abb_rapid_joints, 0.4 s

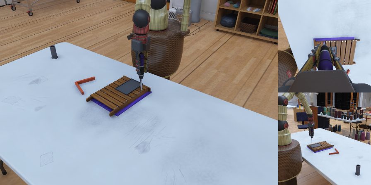R joints -25 9 38 96 1 35 -62, 503 220 182, 2 2 -100, 100 -7 2, 29. Torso joints 255. Base. Camera 1415 891 828, -65 -49 -58, -60 80 0
MoveAbsJ [-24.6,9.4,37.7,96.2,1.0,35.2,-62.2], vmax, fine, tool0;
g_MoveTo 29.2;
Set_torso [254.8];
Set_base [0.0,0.0,0.0];

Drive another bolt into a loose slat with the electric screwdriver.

MoveAbsJ [-24.6,10.1,38.2,96.0,1.1,34.0,-62.3], vmax, fine, tool0;
g_MoveTo 0.0;
